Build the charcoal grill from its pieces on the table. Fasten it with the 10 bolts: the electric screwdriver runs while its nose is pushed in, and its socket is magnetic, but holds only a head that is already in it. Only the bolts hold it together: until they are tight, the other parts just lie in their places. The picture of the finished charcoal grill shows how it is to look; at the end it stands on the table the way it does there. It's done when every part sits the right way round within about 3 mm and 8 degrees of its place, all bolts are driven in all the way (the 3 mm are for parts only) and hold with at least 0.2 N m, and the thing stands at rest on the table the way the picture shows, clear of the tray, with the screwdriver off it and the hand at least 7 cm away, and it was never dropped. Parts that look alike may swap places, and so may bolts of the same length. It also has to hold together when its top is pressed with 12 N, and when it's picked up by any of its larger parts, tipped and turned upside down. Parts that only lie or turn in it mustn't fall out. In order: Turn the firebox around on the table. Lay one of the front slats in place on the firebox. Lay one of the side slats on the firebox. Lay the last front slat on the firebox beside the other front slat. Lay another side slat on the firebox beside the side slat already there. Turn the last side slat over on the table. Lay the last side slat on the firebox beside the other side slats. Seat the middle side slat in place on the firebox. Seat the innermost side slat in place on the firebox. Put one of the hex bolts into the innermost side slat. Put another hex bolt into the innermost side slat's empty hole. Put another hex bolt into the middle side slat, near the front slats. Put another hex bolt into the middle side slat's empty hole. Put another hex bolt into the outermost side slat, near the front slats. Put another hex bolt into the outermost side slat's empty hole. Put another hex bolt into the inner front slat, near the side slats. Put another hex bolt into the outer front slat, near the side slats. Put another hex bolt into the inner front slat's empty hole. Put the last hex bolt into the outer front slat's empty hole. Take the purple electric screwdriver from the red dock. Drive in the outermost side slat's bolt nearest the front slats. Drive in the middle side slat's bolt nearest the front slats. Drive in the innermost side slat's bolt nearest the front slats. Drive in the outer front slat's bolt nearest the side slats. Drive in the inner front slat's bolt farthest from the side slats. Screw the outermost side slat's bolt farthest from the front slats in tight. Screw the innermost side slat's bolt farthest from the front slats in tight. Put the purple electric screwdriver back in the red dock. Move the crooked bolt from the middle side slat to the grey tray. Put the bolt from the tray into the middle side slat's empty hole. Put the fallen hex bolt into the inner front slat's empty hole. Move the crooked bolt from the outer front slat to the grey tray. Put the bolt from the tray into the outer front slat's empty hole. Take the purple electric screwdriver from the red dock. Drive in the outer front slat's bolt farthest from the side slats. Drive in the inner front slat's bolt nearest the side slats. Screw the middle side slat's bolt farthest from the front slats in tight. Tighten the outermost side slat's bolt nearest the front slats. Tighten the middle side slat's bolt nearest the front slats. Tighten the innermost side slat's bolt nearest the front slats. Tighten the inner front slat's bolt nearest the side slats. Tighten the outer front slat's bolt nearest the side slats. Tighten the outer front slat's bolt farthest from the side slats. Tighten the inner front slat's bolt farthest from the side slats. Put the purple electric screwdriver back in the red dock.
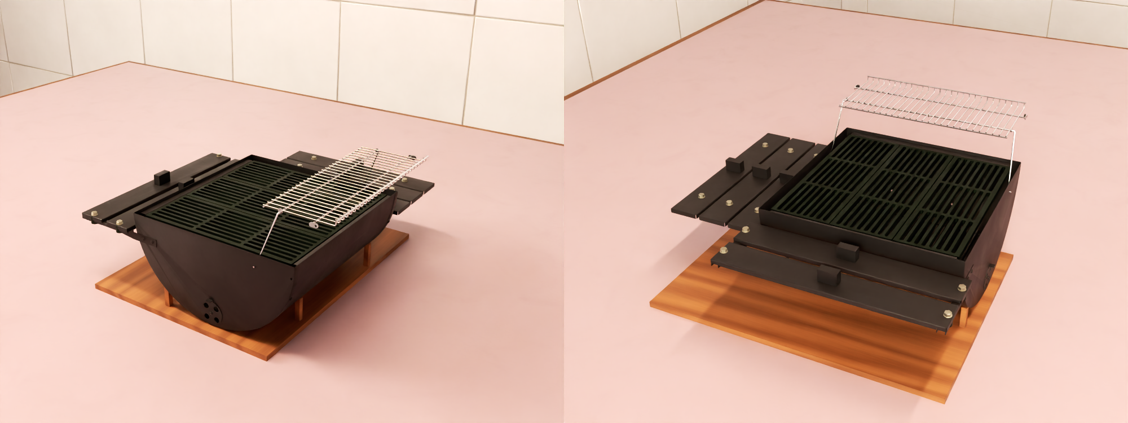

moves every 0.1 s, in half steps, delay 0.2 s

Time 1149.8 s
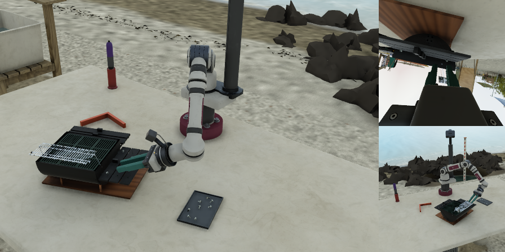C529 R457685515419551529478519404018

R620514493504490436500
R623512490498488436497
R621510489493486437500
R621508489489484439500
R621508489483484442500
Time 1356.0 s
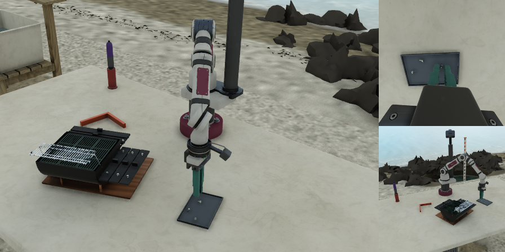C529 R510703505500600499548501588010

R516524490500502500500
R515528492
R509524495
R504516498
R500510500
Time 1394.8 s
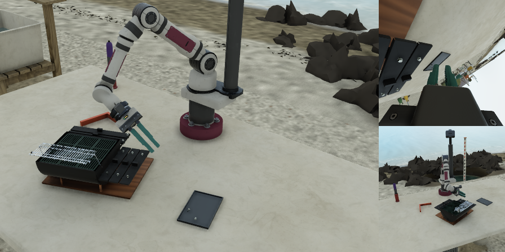C529 R479685534569565469572439533013

R552510421553496533500
R552510419545500540500
R551510417535506545500
R548508415523512550500
R547508412511516553503
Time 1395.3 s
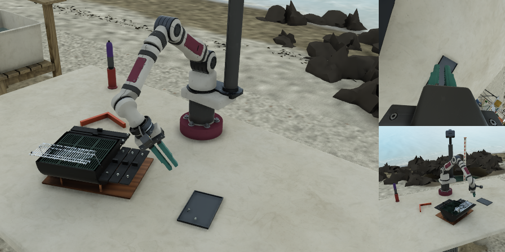C529 R493688513546589509588454509010

R547512409499520551500
R548522408489524548500
R542536421484522538500
R529552446487516525497
R516556469491508514500
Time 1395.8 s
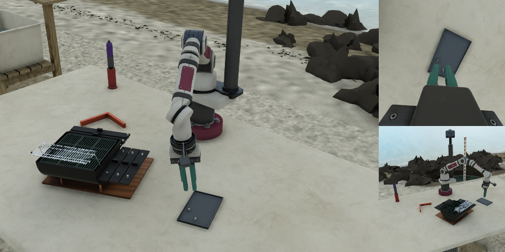C529 R506692491505600505600495492013

R506548487
R500532497496502502500
hold
R500504500
hold
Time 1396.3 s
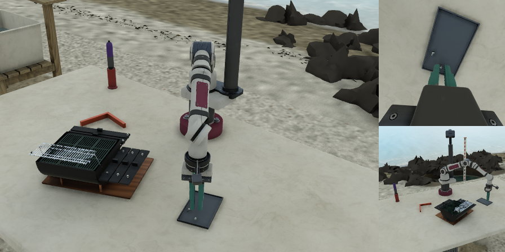C529 R508702487499600501599501488010

hold
hold
R500500500500500500503
hold
hold
R500500500500500500497
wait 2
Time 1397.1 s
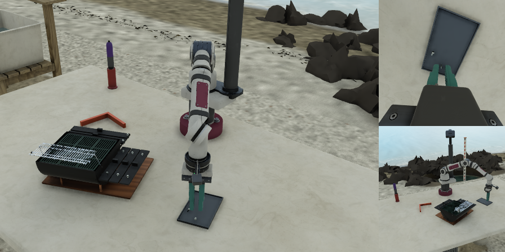C529 R508702487499600500599501488013

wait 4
R500500500500500500503
hold
hold
R500500500500500500497
hold
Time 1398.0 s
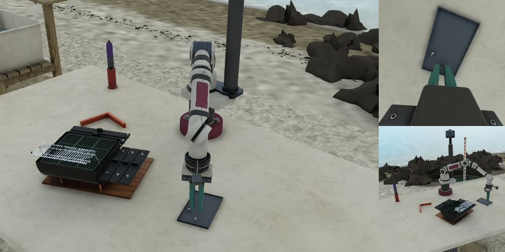C529 R508702487499600500599501488013

hold
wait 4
R500500500500500500503
hold
hold
R500500500500500500497
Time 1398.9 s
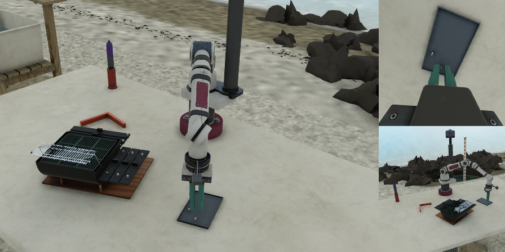C529 R508702487499600500599501488010

hold
hold
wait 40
R498502499
R498506493
R497514487500502500500
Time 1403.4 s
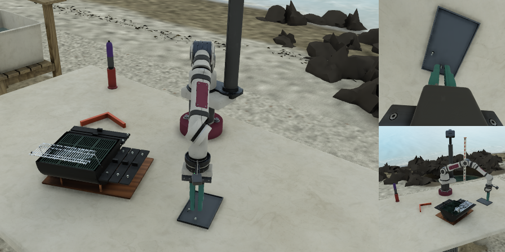C529 R508703487499600500599501488009

R497522482500506500500
R497526479500506500500
R497524485500504500500
R498520493
R500512497
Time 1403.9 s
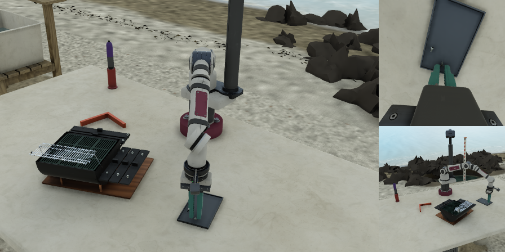C529 R507708483499600501599501484009

R501506498
hold
R500502500
hold
hold
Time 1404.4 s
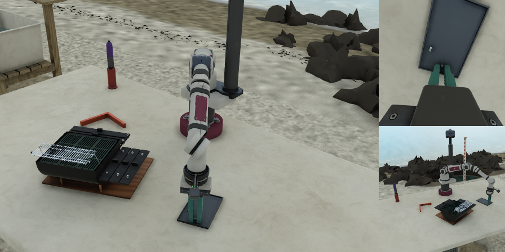C529 R507710483499600501599501484009

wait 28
R500502500
R500504500500500500497
hold
hold
hold
hold
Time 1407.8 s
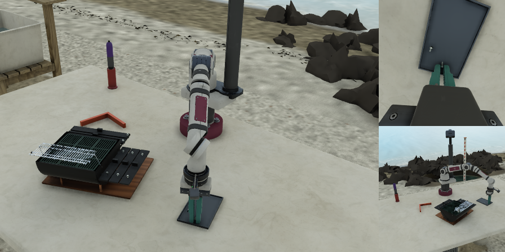C529 R507710483499600501599501484006

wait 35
R500492500
R500476500
R497450503
R495424506500500497500
R482416519502498491500
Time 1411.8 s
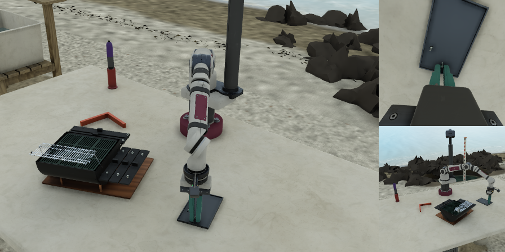C529 R507707483499600501599501484006

R466420534504494485500
R449436552507492480500
R440456562508492475500
R432474569505492473500
R428484571500492472500
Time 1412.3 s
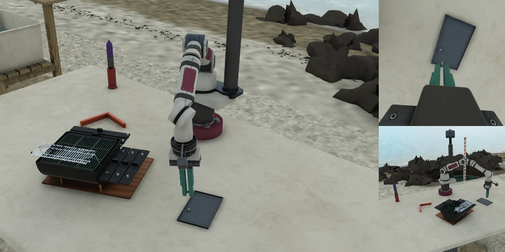C529 R498687491511599503599489488006

R426488571496492471500
R427488569490492471500
R427490569486494473500
R428490568482494475500
R427490566476496475500
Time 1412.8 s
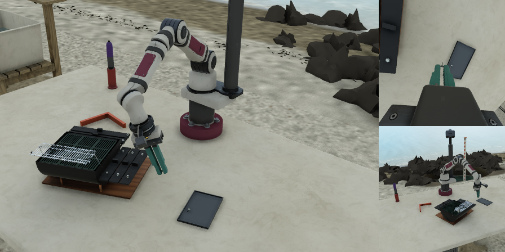C529 R479683509536593499593464496006

R425490565472498477500
R424490564470500480500
R424490564467502483500
R425488562463502488500
R423488561462504492500
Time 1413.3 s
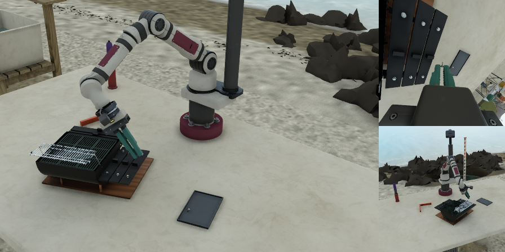C529 R459680526555581478584446509006

R422488560460508498500
R420488561457510501500
R419488563456512505500
R418488562457512508500
R416488560457516514500
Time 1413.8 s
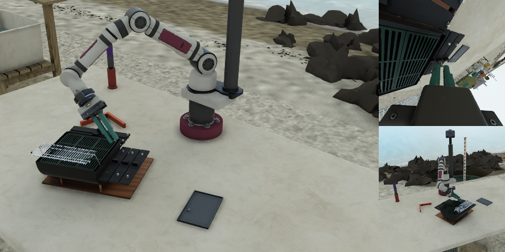C529 R439677542555564447582448524006

R413488561456518518500
R415488562458522522500
R412488562461524528500
R412494562463528532500
R412506559466530534500
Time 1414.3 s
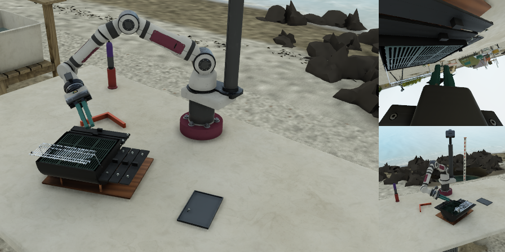C529 R418673557539546420591469527006

R426526548473526529500
R452548530483518520500
R476552514491510511500
R490544502
R497528497502502501500
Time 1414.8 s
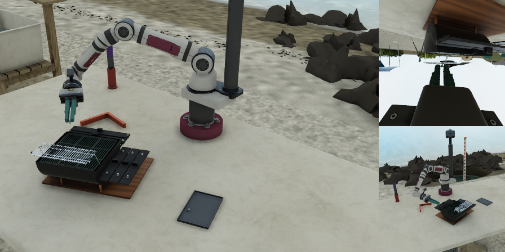C529 R398679571510527404599499510006

R500514497
hold
hold
hold
hold
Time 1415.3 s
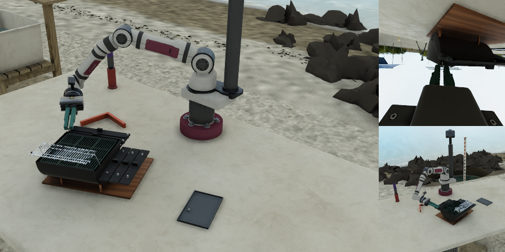C529 R398684571508527404600500509006

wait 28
R500502500503498503500
R500504500505498504500
R498504499
R497502497
R497502497
R498504499
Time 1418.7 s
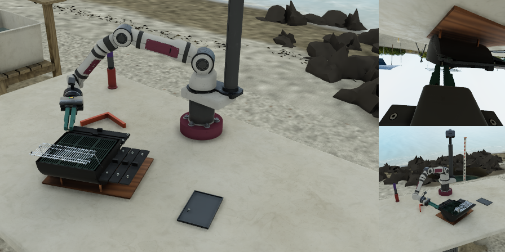C529 R397685570509529405600502510006

R500504500
R500504500
R500504500
R500504500
hold
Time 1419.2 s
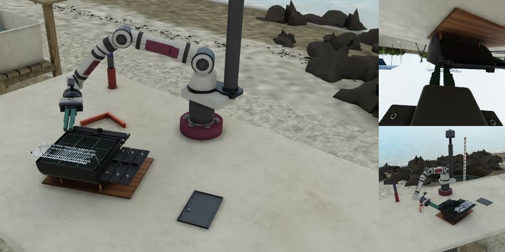C529 R397686570509529405600502510006

hold
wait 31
R500500500501500498500
R500500500503502497500
R500500500503502497500
hold
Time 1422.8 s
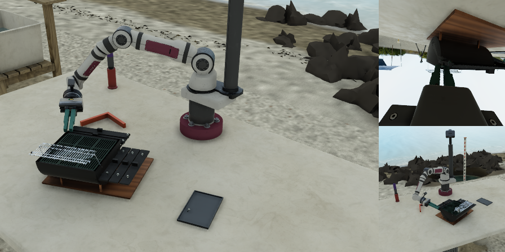C529 R397686570509530405600501509006

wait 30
R500500500501500498500
hold
hold
hold
R500502500
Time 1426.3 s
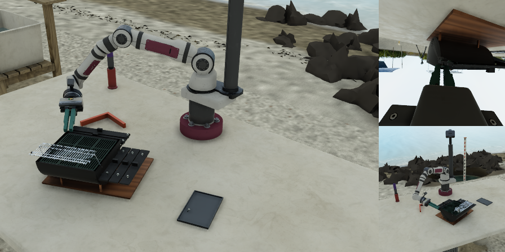C529 R397686570509531405600499509006

hold
R500502500
hold
hold
hold
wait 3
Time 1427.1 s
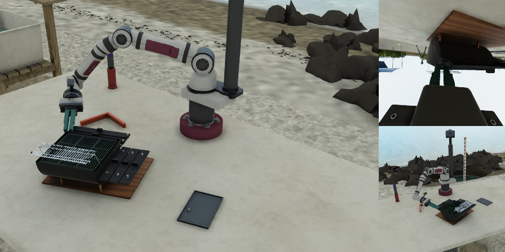C529 R397686570509531405600499509006

hold
hold
hold
hold
hold
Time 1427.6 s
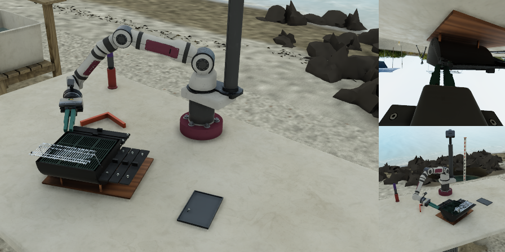C529 R397686570509531405600499509006

hold
hold
hold
hold
hold
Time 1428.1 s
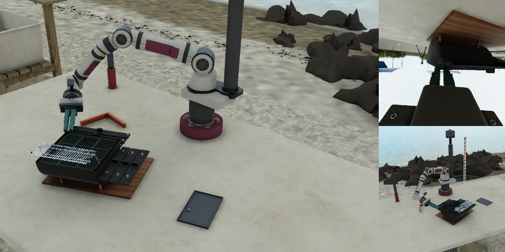C529 R397686570509531405600499509006

hold
hold
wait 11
R500498500496500499500
R500496500493502499500
R497498500493502499500
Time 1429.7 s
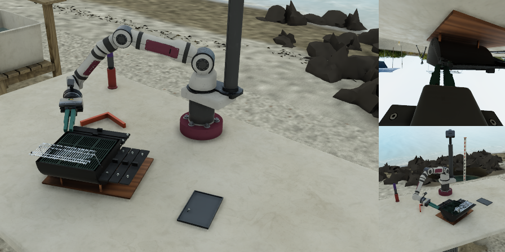C529 R397686570509530405600499509006

hold
R500502500
R501504498
R500504500
hold
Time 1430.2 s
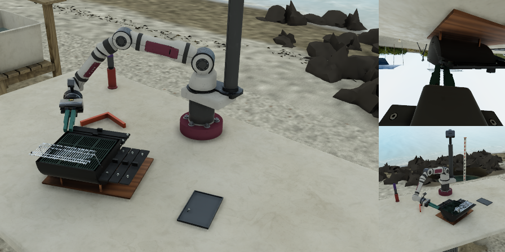C529 R397686570508527404600499508006

hold
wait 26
R501502498
R500500500499500502500
R500498500497500500500
hold
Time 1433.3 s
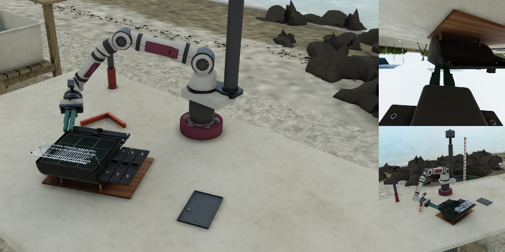C529 R397686570508526404600499508006

hold
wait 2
R502502501
hold
R500502500
hold
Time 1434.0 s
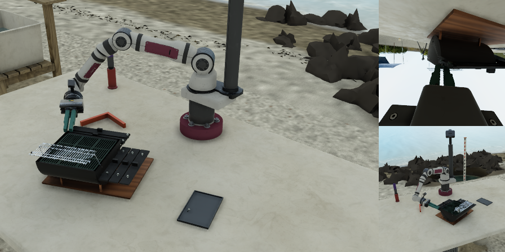C529 R397686570508525404600499508006

hold
hold
hold
hold
hold
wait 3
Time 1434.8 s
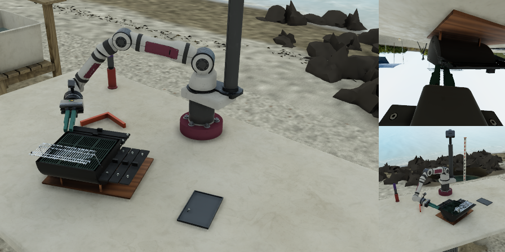C529 R397686570508525404600499508006

hold
hold
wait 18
R500500500500500500505
hold
R500500500500500500513
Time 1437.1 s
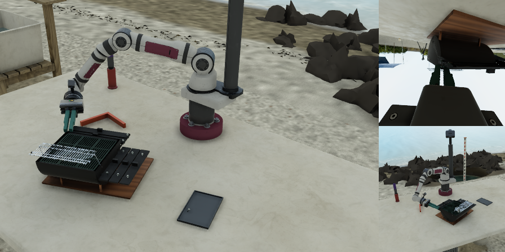C529 R397686570508525404600499508006

R500498500
R500496500
R500496500
R500496500
hold
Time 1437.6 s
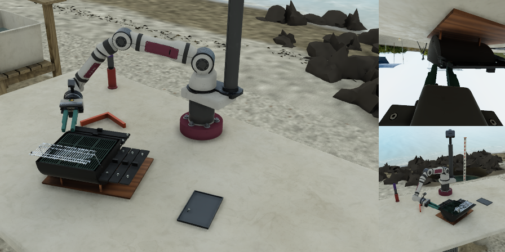C529 R397686570508525404600499508019

hold
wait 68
R500492500
R500476500
R511462493505490504500
R531452482511472512500
